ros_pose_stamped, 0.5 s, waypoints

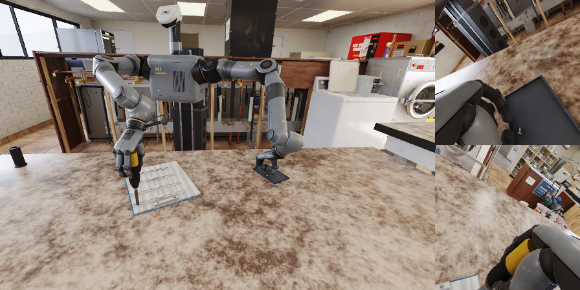R 658 116 906, 4 2 -100, 100 -3 4, 27, tips 20 27 123, 26 71 125, 6 69 123, -14 42 56. L 320 544 784, -3 0 -100, 58 81 -2, 1, tips 17 -33 108, 25 -59 109, 6 -44 75, -13 -40 66. Base. Camera 1150 526 1245, -90 -23 -38, -26 97 2
right_pose: {position: {x: 0.6580, y: 0.1164, z: 0.9060}, orientation: {x: 0.717, y: 0.696, z: 0.021, w: 0.008}}
right_gripper: {position: 0.0265}
right_thumb: {thumb_x: 0.0196, thumb_y: 0.0269, thumb_z: 0.1231}
right_index: {index_x: 0.0257, index_y: 0.0711, index_z: 0.1246}
right_middle: {middle_x: 0.0056, middle_y: 0.0689, middle_z: 0.1233}
right_ring: {ring_x: -0.0135, ring_y: 0.0424, ring_z: 0.0564}
left_pose: {position: {x: 0.3200, y: 0.5445, z: 0.7838}, orientation: {x: -0.306, y: -0.952, z: 0.007, w: 0.013}}
left_gripper: {position: 0.0015}
left_thumb: {thumb_x: 0.0175, thumb_y: -0.0334, thumb_z: 0.1078}
left_index: {index_x: 0.0250, index_y: -0.0592, index_z: 0.1090}
left_middle: {middle_x: 0.0056, middle_y: -0.0436, middle_z: 0.0750}
left_ring: {ring_x: -0.0131, ring_y: -0.0401, ring_z: 0.0663}
base: {forward: 0.0000, left: 0.0000, turn_left: 0.000}

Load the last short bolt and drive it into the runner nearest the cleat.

right_pose: {position: {x: 0.6581, y: 0.1166, z: 0.9026}, orientation: {x: 0.719, y: 0.695, z: 0.022, w: 0.005}}
right_gripper: {position: 0.0119}
right_thumb: {thumb_x: 0.0215, thumb_y: 0.0602, thumb_z: 0.1100}
right_index: {index_x: 0.0257, index_y: 0.0528, index_z: 0.1197}
right_middle: {middle_x: 0.0046, middle_y: 0.0536, middle_z: 0.1177}
right_ring: {ring_x: -0.0134, ring_y: 0.0425, ring_z: 0.0563}
left_pose: {position: {x: 0.3215, y: 0.5445, z: 0.7832}, orientation: {x: -0.310, y: -0.951, z: 0.007, w: 0.015}}
left_thumb: {thumb_x: 0.0175, thumb_y: -0.0333, thumb_z: 0.1078}
left_index: {index_x: 0.0252, index_y: -0.0592, index_z: 0.1090}
left_middle: {middle_x: 0.0056, middle_y: -0.0437, middle_z: 0.0742}
left_ring: {ring_x: -0.0133, ring_y: -0.0400, ring_z: 0.0662}
base: {forward: 0.0000, left: 0.0000, turn_left: 0.001}
